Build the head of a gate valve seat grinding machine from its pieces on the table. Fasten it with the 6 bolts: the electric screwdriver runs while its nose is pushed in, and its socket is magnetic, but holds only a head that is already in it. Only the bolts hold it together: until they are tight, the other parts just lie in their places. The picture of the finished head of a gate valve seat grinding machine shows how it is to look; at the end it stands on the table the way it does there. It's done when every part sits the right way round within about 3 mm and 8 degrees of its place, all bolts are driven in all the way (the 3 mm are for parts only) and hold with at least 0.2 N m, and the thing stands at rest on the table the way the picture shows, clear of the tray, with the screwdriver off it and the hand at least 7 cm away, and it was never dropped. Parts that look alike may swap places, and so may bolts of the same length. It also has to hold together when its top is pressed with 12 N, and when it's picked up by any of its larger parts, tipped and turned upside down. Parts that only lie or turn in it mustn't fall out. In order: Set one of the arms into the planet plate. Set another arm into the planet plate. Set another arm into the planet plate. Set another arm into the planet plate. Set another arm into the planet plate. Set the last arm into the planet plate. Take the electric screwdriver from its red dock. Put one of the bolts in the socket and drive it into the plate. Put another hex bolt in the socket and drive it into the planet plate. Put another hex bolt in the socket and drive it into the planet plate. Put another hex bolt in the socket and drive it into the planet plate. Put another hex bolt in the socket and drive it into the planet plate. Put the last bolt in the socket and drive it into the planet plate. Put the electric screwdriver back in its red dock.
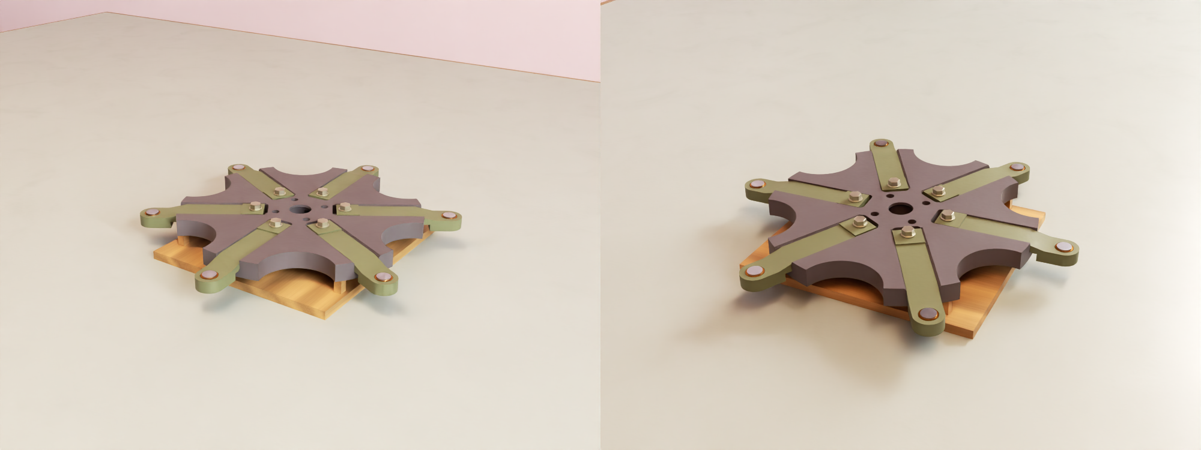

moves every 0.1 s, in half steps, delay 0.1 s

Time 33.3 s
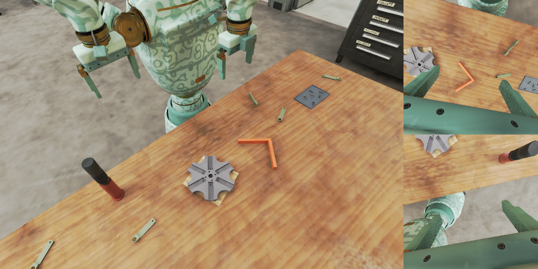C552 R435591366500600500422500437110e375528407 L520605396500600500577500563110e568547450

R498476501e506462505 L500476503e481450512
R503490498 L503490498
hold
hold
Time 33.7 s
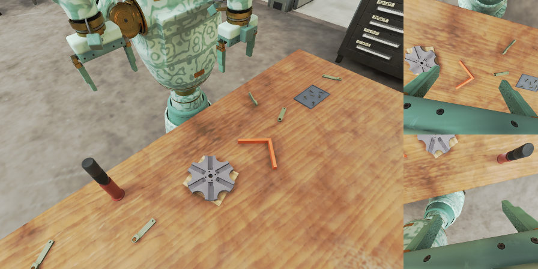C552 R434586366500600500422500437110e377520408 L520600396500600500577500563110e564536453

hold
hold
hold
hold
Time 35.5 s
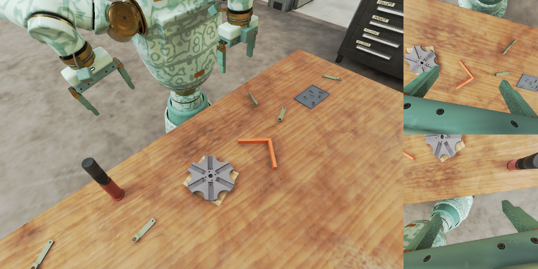C552 R431597358515599507426516434110e365540398 L520600396500600500577500563110e565536453

R535578476509482488500e499606433
R550582483507476490500e517608427
R564584489505472494500
R579580495502468496500
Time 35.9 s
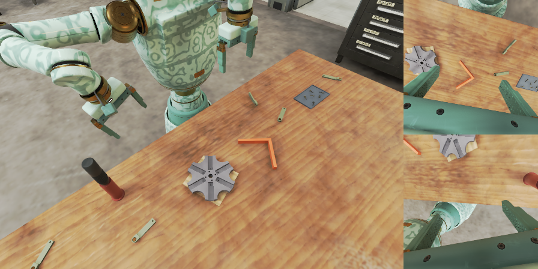C552 R440617353523596517441528425110e365563383 L520600396500600500577500563110e565536453

R590578502499464498500e569594425
R598568506496462501500e582580430
R601556511491460502500e593560434
R600548517488460504500e599546442
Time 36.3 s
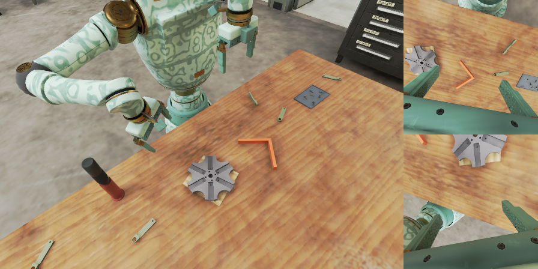C552 R457631353518596523460528413110e380583367 L520600396500600500577500563110e564536453

R597540519484460505500e603534450
R591530521482460506500
R583522520482462506500e597512469
R573516517481468505500
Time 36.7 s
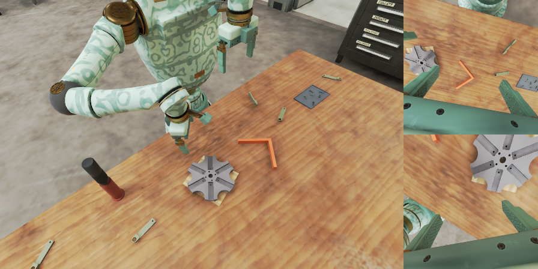C552 R481641358507599516492516402110e402591356 L520600396500600500577500563110e564536453

R559510515481472505500e574496484
R548506514484476505500
R539502508487482502500e550492493
R525502506491488502500
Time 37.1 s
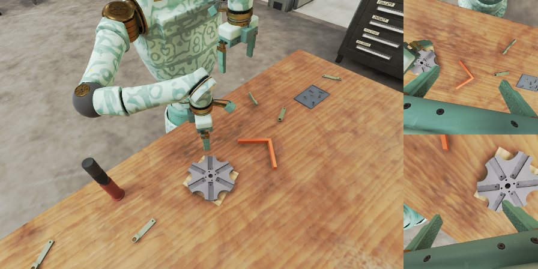C552 R493644361501600504511504401110e419591352 L520600396500600500577500563110e564536453

R512500503494494499500
R504500502497498500500
R501498502
hold
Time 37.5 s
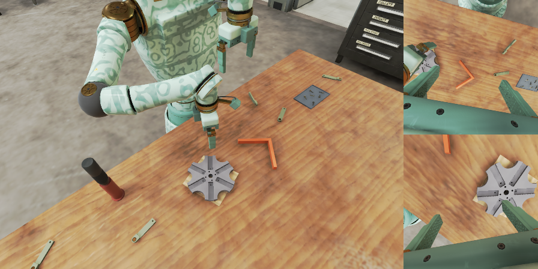C552 R496644361500600500516500401110e424591352 L520600396500600500577500563110e564536453

hold
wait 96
L501500502500502500500
L510504507500506500500
L522510516500514500492
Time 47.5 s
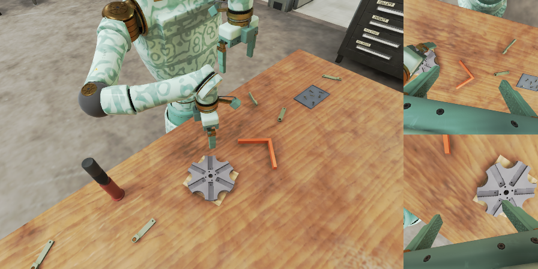C552 R496644361500600500516500401110e424590352 L521600396500600500578500562110e565536453

L542520526500526500500
L559528535500536500492
L574534544500544500500
L582538548500550500492
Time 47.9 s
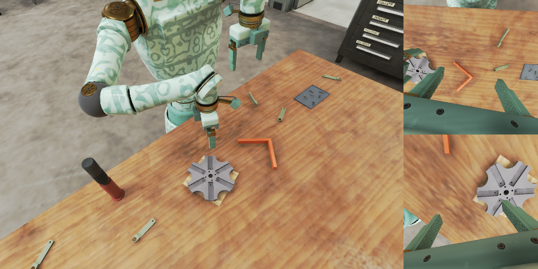C552 R496644361500600500516500401110e424590352 L531605402500600500590500544094e574541458

L586540550500554500500
L587542552502554499492
L587542552502552499500
L587540552500552500493
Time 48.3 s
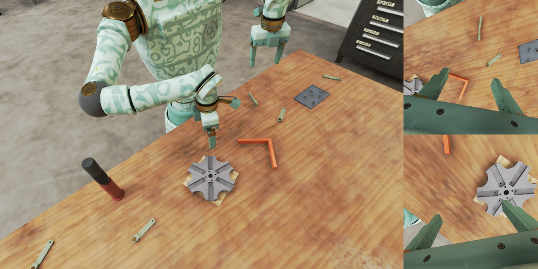C552 R496644361500600500516500401110e424590352 L550614414499600500600501505078e589553472

L587540552499554498500
L587542552500554497492
L587542552502554499500
L586540550502552499492
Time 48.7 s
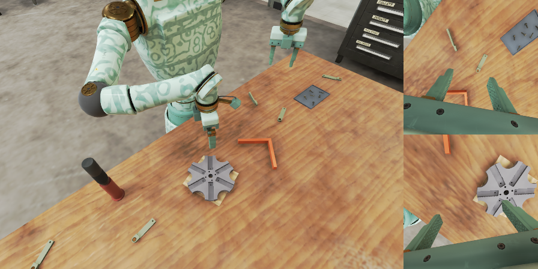C552 R496644361500600500516500401110e424590352 L569624425499600500594501465063e597566489

L586540550502552499500
L585540549499552498492
L586540548499554498500
L587540549500554500494
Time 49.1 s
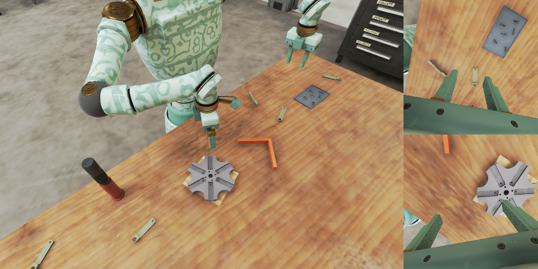C552 R496644361500600500516500401110e424590352 L587633436499600500573500432047e600576505

L586542550500554500500
L583542550499554498497
L586542550500554497500
L586542550500552497500
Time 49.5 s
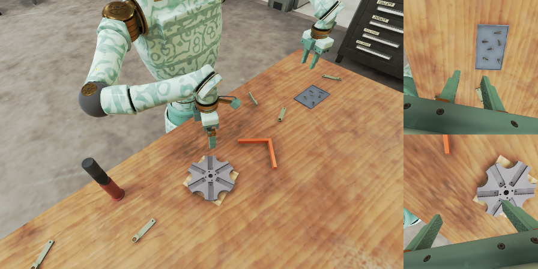C552 R496644361500600500516500401110e424590352 L606642447499600500540501408038e598582517

L586540550499554498500
L585540549499554498500
L585540549499554498500
L585540549499554498500
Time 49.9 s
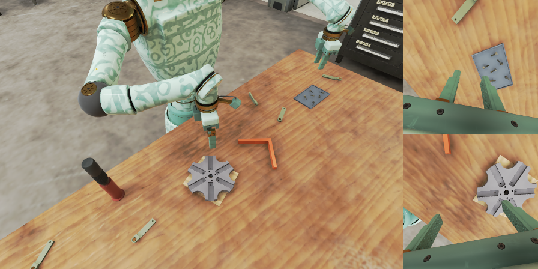C552 R496644361500600500516500401110e424590352 L625651458499600501500501400038e597585523

L583540547499552498500
L581542544499550498500e501514484
L568544536499542498500
L553546527499532498500
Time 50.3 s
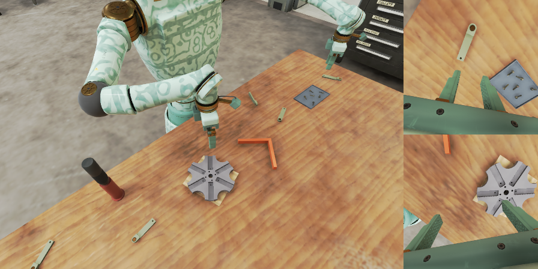C552 R496644361500600500516500401110e424590352 L643660469499600501463500407038e596589522

L532546516499520498500
L516538505499510498500
L504528499
L500518497
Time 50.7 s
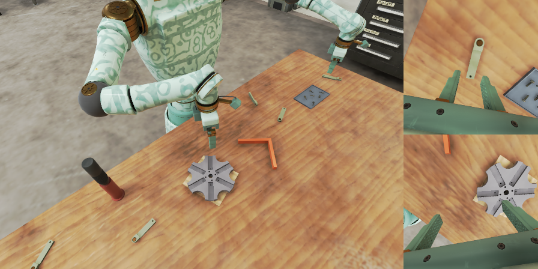C552 R496644361500600500516500401110e424590352 L649670472499600500451500413038e596593517

L499508498500500497500
hold
hold
L500498500
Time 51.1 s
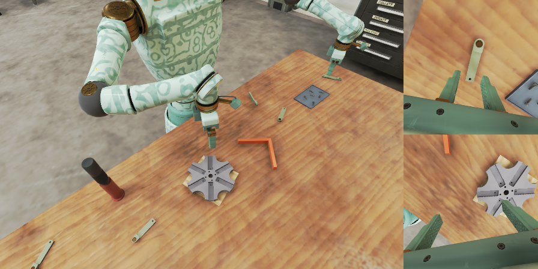C552 R496644361500600500516500401110e424590352 L649671472500600501451500413038e596595516

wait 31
L500500500
L500508497
L500518497
L502526496
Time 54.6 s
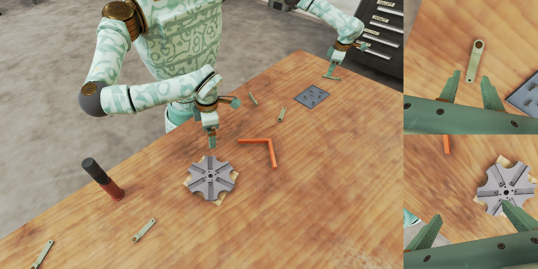C552 R496644361500600500516500401110e424590352 L649673471500600501451500413038e596595516

L502528496
L500524500
L500516500
L500506500500500500500
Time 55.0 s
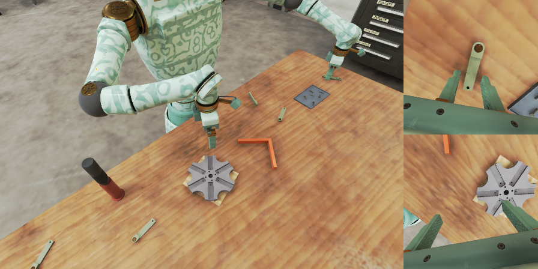C552 R496644361500600500516500401110e424590352 L650678471500600501451500413038e596598513

hold
hold
L500498500500500500462
hold
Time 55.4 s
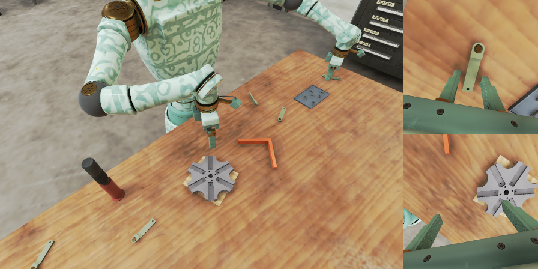C552 R496644361500600500516500401110e424590352 L650679471499600501451500413037e596599512

hold
L498500501
hold
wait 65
R498500501500500500496
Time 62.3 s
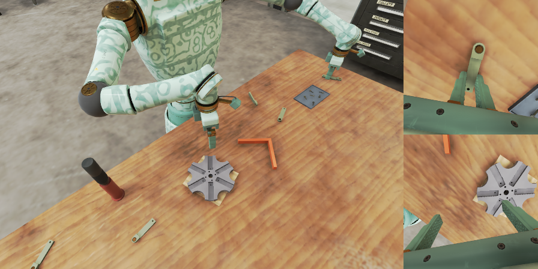C552 R496644361500600500516500401110e424590352 L650679471499600501451500413017e596599512

R505498504502504496500 L500492500
R514494509508508491490 L500480500
R529490518517514482500 L496464495497502502500
R543488527523522475485 L492450486494502505500
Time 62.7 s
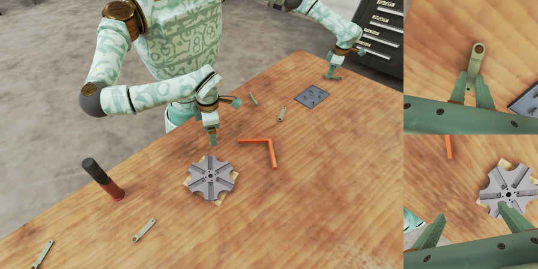C552 R498643362505600505511504401096e424591352 L649676471499600501451500413017e596598513

R558484534531530469500 L483444465491502512500
R567480539539534465486 L473446445486504518500
R570480540545534463500 L462452423481508525500
R569480541546534465486 L452460411475510529500e505496456
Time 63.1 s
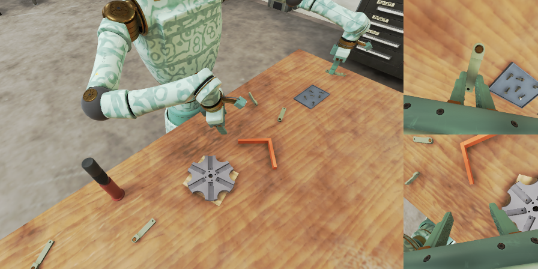C552 R509640369527594522495524403067e423595353 L646666464492599494449490414017e597594513

R569480541550532467500 L443464408471510532500
R569480541554530469489 L437464410469510531500
R569482541555528470500 L429462416467510533500
R569484541557524472496 L422460421465510534500
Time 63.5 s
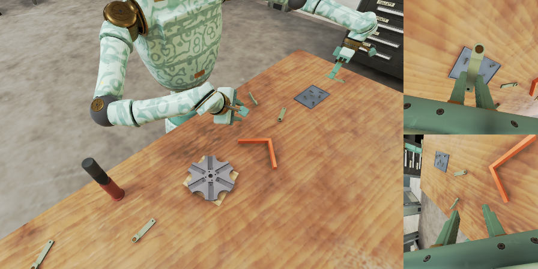C552 R526636378557568546483564425042e423605356 L633657442466590473449458425017e597595504

R569484538559520472500 L416462428465508534500
R567484535561518474500 L409464433464508535500
R565486536560516477500 L406462443464508535500e483548510
R563488537560512480500 L403462451464508532500e476562515
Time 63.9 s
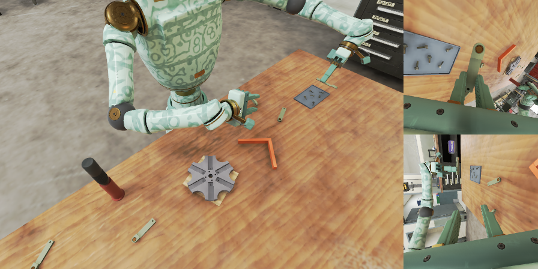C552 R541633386574533559489592463038e428619363 L614649426444569455458429443017e596599503

R561492537551508481500 L400464461463506531500e470568523
R555494536539506485500 L396462469465504529500e463574523
R545496533526502491500 L395464477465504529500e455576524
R537496529512502496500 L395466481466504528500e450578520
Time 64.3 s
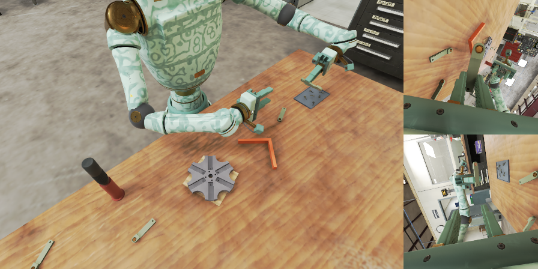C552 R553631394579503561498600497038e438631374 L593641417430542443474410466017e590613507

R529498521503502498500 L396468489466504528500
R518500514 L395470494468502527500e435574517
R508498507 L401472495473502523500
R501498504500500500500 L411478492479500519500
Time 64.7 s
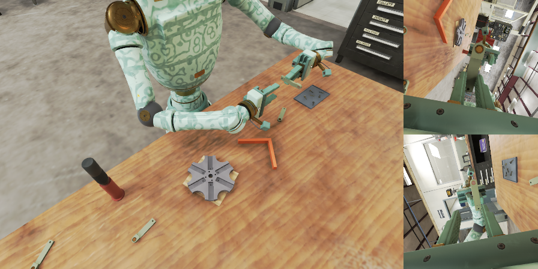C552 R559631398579500561500600500038e444633378 L570634415423513438492401489017e578629511

L428486487484500512500
L446492485490500507500
L465494487495500504500
L479498489
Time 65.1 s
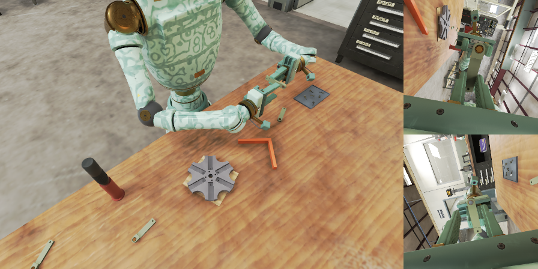C552 R559631398579500561500600500038e444633378 L556632412422500437500400500017e568638512

L490498493
L496498498
hold
hold
hold
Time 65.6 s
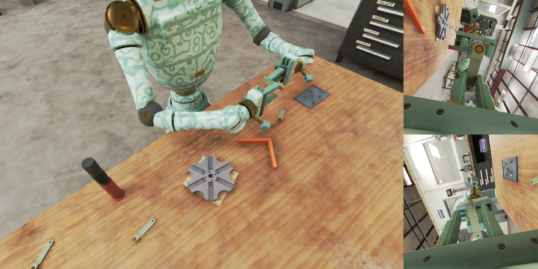C552 R559631398579500561500600500038e444633378 L554631410422500437500400500017e567639511

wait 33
R502500503
R509500508
R518500514
R522500516501500502500
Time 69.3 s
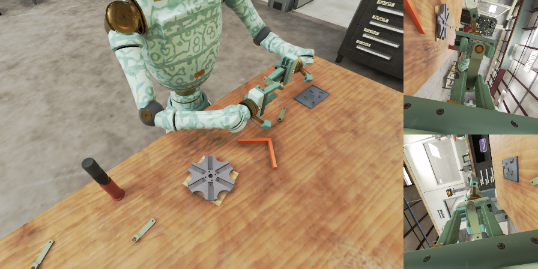C552 R560631399579500561500600500038e445633378 L554631410422500437500400500017e567639511

R519500515
R512500513
R506500508
R502498503
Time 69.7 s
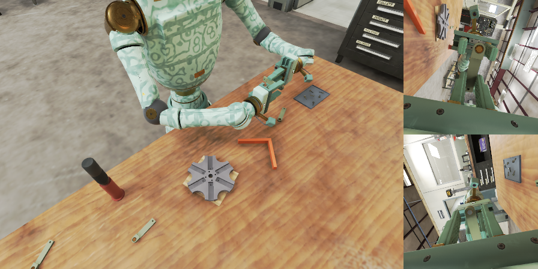C552 R564631402579500561499600501038e449633380 L554631410422500437500400500017e567639511

hold
hold
R498500501500500500462
hold
hold
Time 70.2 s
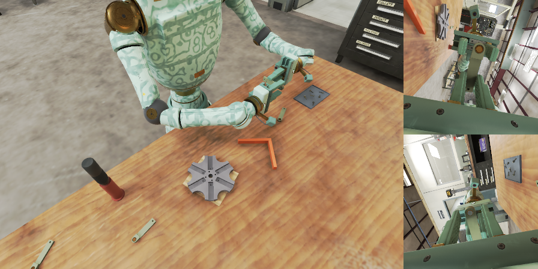C552 R564631402579500561499600501033e449633380 L554631410422500437500400500017e567639511

hold
hold
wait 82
L500498500500500500523
hold
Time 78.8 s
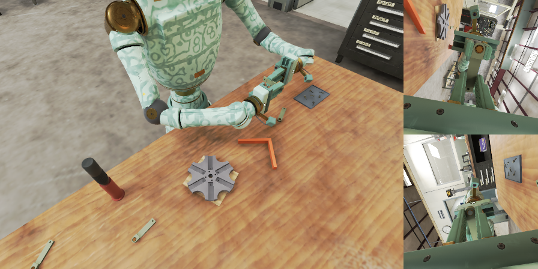C552 R564631402579500561499600501017e449633380 L554631410422500437500400500017e567639511

R500498500 L498500501
hold
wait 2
R497498500 L501500502
R491498494 L508500507
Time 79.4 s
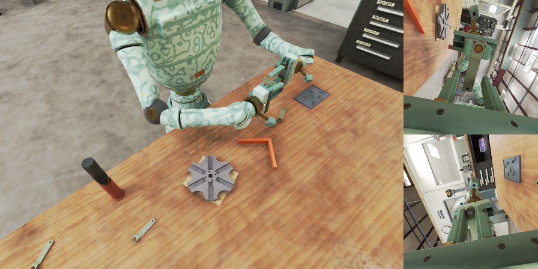C552 R564632402579500561499600501017e449633380 L554631410422500437500400499040e567639511

R481500485497498500500 L515500514
R471506475488498501500 L525500523
R462512466476496505500 L535498529
R456522458463492508500 L540498533e504496509
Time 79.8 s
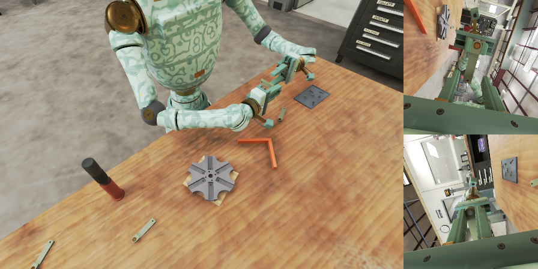C552 R560632399579503561499600497017e446632378 L558632413422500437500400500040e568638513

R455528451452488509500 L539498531
R456534448446486511500 L527500522e502500503
R459536449442482514500 L515498514
R459536449441478515500 L505498506
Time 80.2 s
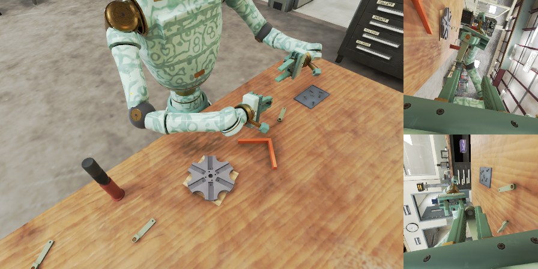C552 R551638389573529562494593464017e440625369 L566631419423500437500400499040e569637515

R456534445441474515500
R455534447444472515500
R455534447448470517500 L500500500
R453534445449466519500
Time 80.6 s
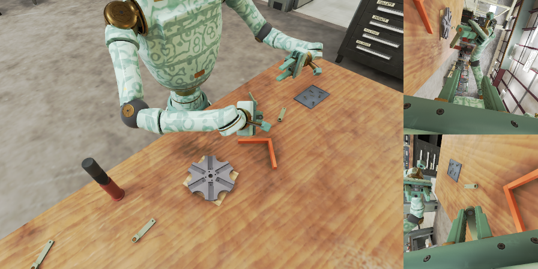C552 R542646377558561554497568427017e439615361 L566631420422500437500400499040e569637515

R452532446450462520500
R452532446454460522500
R452530446455458524500
R452528443459456526500
